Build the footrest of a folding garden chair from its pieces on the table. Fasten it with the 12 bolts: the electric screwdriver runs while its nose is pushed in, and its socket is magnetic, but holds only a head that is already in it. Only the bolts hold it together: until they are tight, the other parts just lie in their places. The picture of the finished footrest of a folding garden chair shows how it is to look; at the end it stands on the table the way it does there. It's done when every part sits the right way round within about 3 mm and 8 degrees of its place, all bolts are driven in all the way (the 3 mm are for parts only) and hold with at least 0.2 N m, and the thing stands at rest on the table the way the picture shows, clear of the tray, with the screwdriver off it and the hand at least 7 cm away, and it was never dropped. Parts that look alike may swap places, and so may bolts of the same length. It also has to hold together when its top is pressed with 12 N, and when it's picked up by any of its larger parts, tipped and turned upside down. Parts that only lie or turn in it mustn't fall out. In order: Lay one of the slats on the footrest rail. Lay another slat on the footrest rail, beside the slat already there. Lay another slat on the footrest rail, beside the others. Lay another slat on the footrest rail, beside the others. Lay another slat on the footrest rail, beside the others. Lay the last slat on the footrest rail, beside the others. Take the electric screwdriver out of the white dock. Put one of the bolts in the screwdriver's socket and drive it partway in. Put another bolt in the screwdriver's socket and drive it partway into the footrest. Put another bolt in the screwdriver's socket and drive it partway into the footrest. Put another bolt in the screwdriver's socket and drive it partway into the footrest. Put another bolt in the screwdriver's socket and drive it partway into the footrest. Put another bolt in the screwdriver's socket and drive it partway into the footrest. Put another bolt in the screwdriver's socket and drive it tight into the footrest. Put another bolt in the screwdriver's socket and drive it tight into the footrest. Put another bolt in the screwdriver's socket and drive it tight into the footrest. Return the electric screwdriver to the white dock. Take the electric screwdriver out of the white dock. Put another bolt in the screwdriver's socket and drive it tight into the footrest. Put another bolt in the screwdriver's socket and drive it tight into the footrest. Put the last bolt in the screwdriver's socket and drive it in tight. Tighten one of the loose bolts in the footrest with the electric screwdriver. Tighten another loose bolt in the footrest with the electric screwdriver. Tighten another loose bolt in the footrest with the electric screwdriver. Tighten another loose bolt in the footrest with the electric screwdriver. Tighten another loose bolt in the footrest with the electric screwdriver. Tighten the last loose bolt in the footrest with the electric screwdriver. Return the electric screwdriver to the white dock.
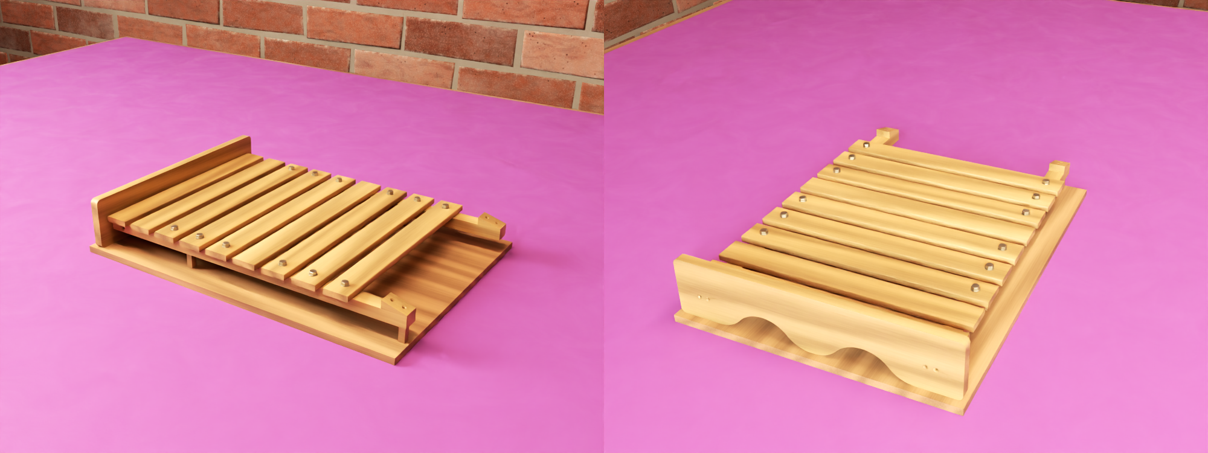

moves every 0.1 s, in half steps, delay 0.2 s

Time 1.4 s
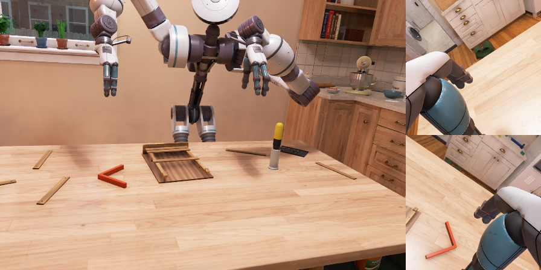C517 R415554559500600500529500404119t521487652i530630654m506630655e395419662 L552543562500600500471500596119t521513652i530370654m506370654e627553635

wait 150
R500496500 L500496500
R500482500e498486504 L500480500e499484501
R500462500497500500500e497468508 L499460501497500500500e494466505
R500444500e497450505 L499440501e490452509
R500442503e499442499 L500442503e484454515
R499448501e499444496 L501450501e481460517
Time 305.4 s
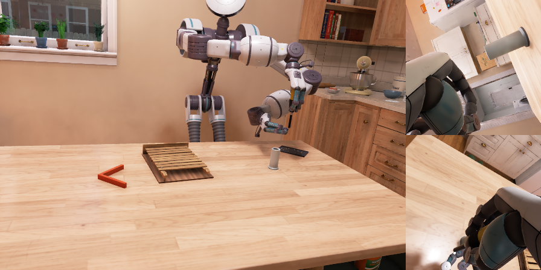C517 R611568614494599512503512401020t522539653i533579655m508580654e497510644 L608599615583507445553518583000t524451633i528435635m509445587e663551726

Lm500500501
hold
Rt500524492
hold
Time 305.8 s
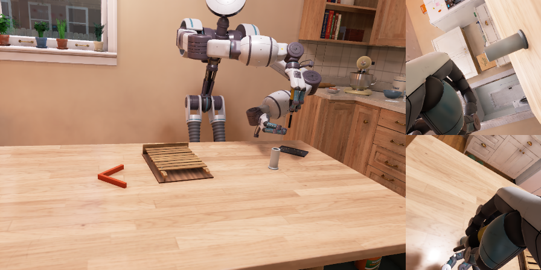C517 R611568614494599512503512401020t522539653i533579655m508580654e497510644 L608600615583507445553518583000t524451633i528435636m509445587e663551726

Lt500498499
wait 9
R500496500
R503490497e504488499
R507480496t499523492
R513470494501500501500
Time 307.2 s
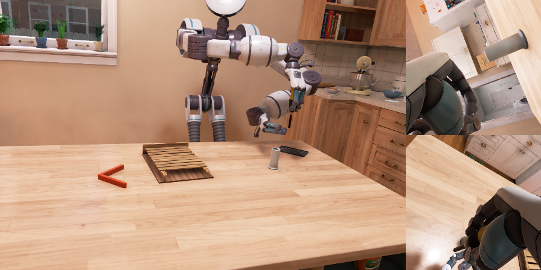C517 R611567614494599512503512401020t522539653i533579655m508580654e497509644 L608600615583507445553518583000t524451633i528435636m509445588e663551726

R515466492 Lt501498499
R515468492
R512478492
R507488496
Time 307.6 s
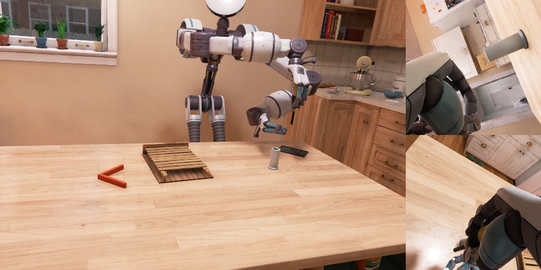C517 R614562613493599513503513401020t522539653i533578654m508580654e500506645 L608599615583507445553518583000t524451633i528435636m509445588e663552726

R501494499
hold
hold
hold
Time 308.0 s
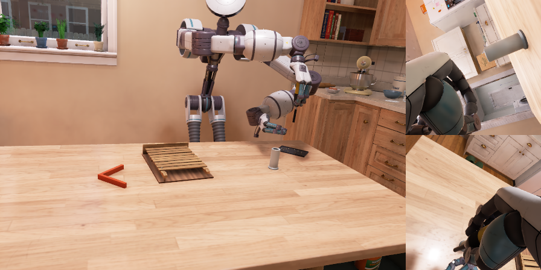C517 R614560612493599513503513401020t522539653i533578654m508580654e502506645 L608600615583507445553518583000t524451633i528435636m509445588e663552726

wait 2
L501498499t500497498i500502499
L503492497t501495498i501503499m500500497e502488496
L507484496i501503498m500500496
L510478494
L512482495m500500496
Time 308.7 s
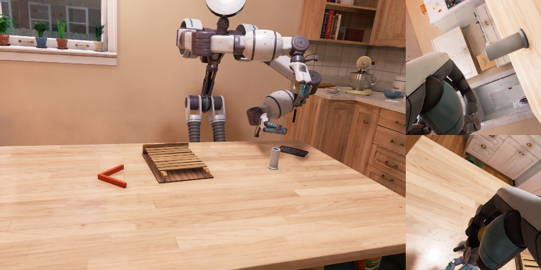C517 R614560612493599513503513401020t522539653i533578654m508580654e501505645 L608598614583507445553518583000t524451633i528435636m509445585e663550725

L510480494m500500496
L509484495
Lm500499497
L503498500
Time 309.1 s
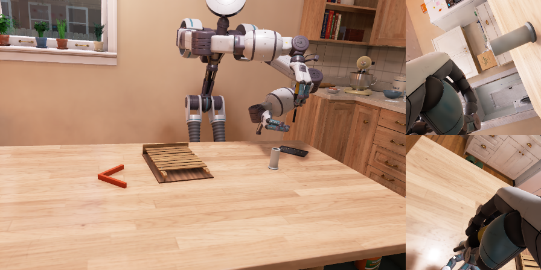C517 R614560612493599513503513401020t522539653i533578654m508580654e501505645 L610594613583507445553518583000t524450633i528435635m509445581e665548726

hold
hold
R500498500
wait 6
Li500503499
hold
hold
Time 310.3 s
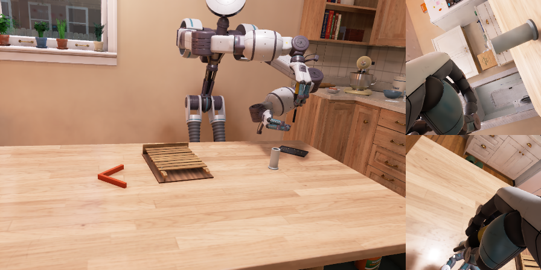C517 R614560612493599513503513401020t522539653i533578654m508580654e501505645 L611594613583507445553518583000t524450633i528435635m509444579e665548726

hold
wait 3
R499498501500502500500
R493504504500508497500
R487510509500516497500i499491498
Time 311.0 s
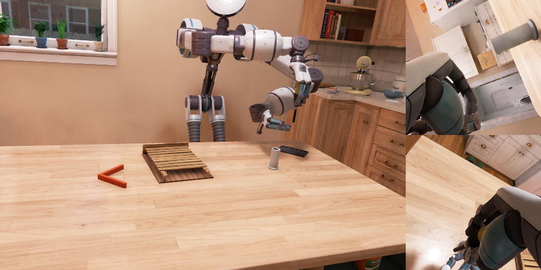C517 R614560612493599513503513401020t522539653i533578654m508580654e501505645 L611594613583507445553518583000t524450633i528435636m509444579e665548726

R484512509500522500500
R488508508500526500500e510502502
R493508504500530500500
R494510502499530501500t500524492
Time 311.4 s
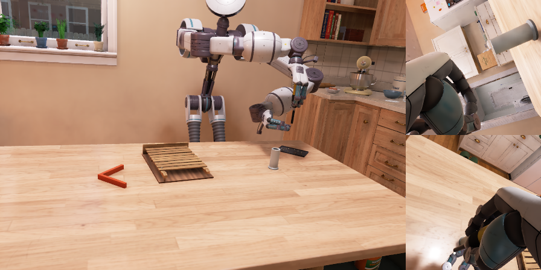C517 R612562614496599513492513401020t521539653i534578655m509580654e501507645 L611594613583507445553518583000t524450633i528435636m509444579e665548726

R496510501500526503500
R499506499501520501500
R500504500500516500500 L499498501t502495497
R500504500500512500500
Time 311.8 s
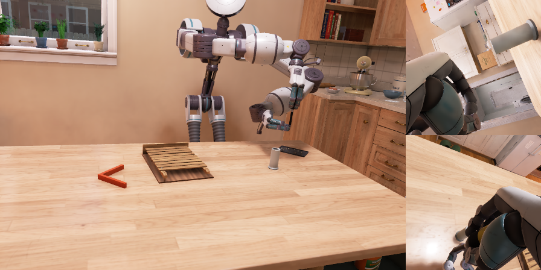C517 R611565614498599514473513405020t522539653i534578655m509580654e505509646 L611594613583507445553518583000t524450633i528435636m509444579e665548726

R499502499499508501500 L500498500
R499500499499506501500
R499500499
R497502500500502500500
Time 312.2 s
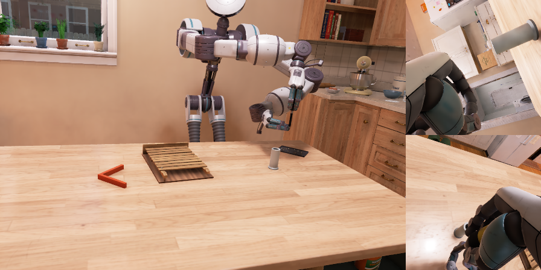C517 R611566614500599514465513407020t522539653i534578655m509580654e506510646 L611594613583507445553518583000t525450633i528435636m509444579e665548726

R497502500500502500500
R499502501500502500500
R500504500500502500500
R500506500 Lt501495497
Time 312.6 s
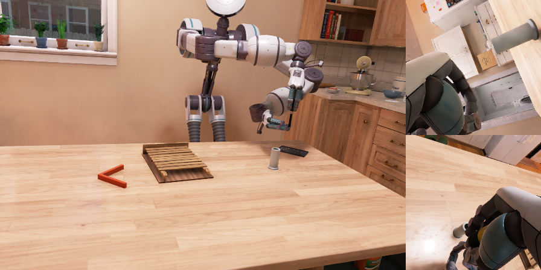C517 R611566613500599514463513408020t522539653i534578655m509580654e506511646 L611594613583507445553518583000t525450633i528435636m509444579e665548726

R500508500
R499508499
R500508500
R500506500e500498500 Lt499495497
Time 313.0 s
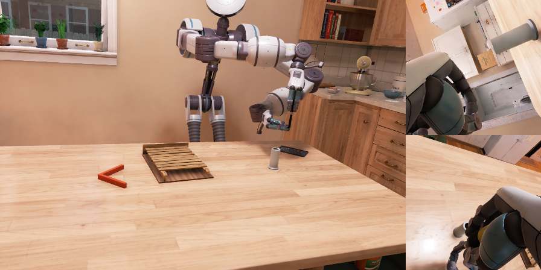C517 R611568613500599514463513408020t521538653i534578655m509580654e506511646 L611594613583507445553518583000t526451633i528435636m509444579e665548726

hold
hold
R499504501
hold
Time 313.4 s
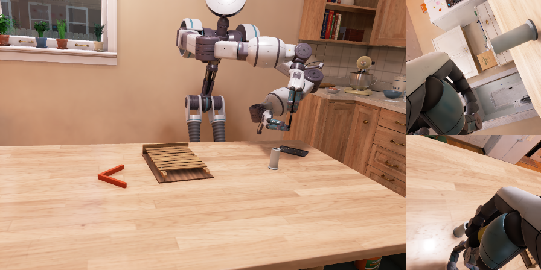C517 R611568613500599514463513408020t521538653i534578655m508580654e506511646 L611594613583507445553518583000t526451633i528435636m509444579e665548726

hold
Rt501524492
R500500500
R500498500
R500496500
R499498501
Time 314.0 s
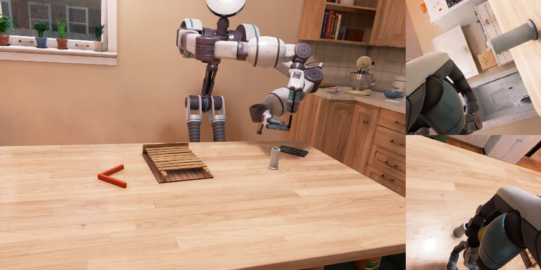C517 R611568613500599514463513408020t522538653i534578655m508580654e506511646 L611594613583507445553518583000t526451633i528435636m509444579e665548726

R499498501 Lt498495497
hold
hold
hold
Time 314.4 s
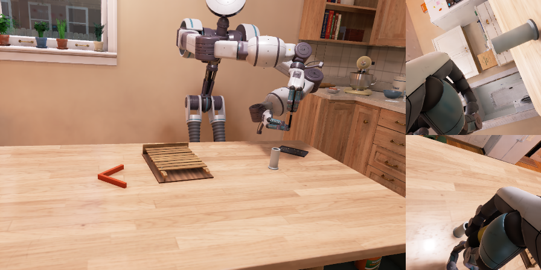C517 R611567613500599514463513408020t522538653i534578655m509580654e506511646 L611594613583507445553518583000t526451633i528435636m509444579e665548726

hold
Ri498491497
hold
Rm500486494
R500498500
R500496500500492500500
R500494503500476500500
R500496503500464500500
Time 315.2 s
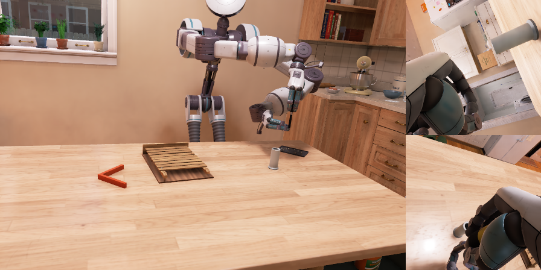C517 R611567613500599514463513408020t522538653i534578655m509580654e506511646 L611594613583507445553518583000t526451633i528435636m509444579e665548726

R499496501500460500500e469490493
R500498500500460500500
R500496500500462500500
R500502503500470500500
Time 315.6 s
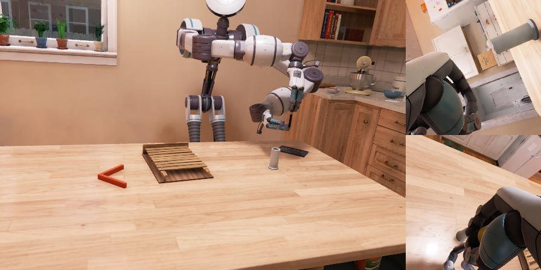C517 R611567614496599513486513402020t522538653i534578655m509580654e500509645 L611594613583507445553518583000t525450633i528435636m509444579e665547726

R500502500501484499500
R500504500501494499500
R500508500
R500508500
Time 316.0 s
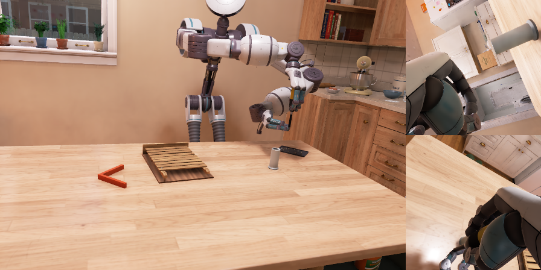C517 R611567614494599513503513401020t522538653i534578655m509580654e497510644 L611594613583507445553518583000t525450633i528435636m509444579e665547726

R500508500
R500508500
hold
hold
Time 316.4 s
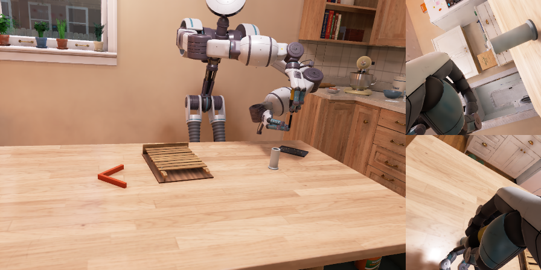C517 R611568613494599513504513401020t522538653i534578655m509580654e497510644 L611594613583507445553518583000t526451633i528435636m509444579e665547726

hold
Lt498496497m500500501
Lm500500502
R500502503 Lm500501502
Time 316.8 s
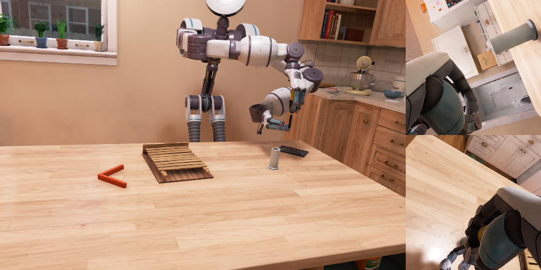C517 R611568613494599513504513401020t522538653i534578655m509580654e497510644 L611594613583507445553518583000t526450633i528435636m509444579e665547726

R500500503 Lm500501502
R500498503
R499498501e499492499
R499498501
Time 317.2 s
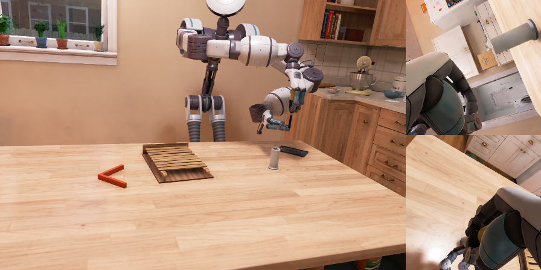C517 R611568614494599513504513401020t522538653i534578655m509580654e497510644 L611594613583507445553518583000t525451633i528435635m509445581e665547726

Rt501524492
hold
hold
hold
hold
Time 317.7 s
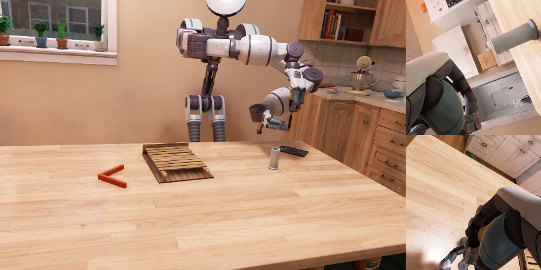C517 R610568614494599513504513401020t522538653i534578655m509580654e497509644 L611594613583507445553518583000t525451633i528435635m509445582e665547726

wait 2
Lt499496498i500502499
L500500500t499497498m500500501
L500502500t499497499
Rt502524492 L499506501i500501500m500500502
L499510501t499498499m500500503
L500514500
L499516501m500500502
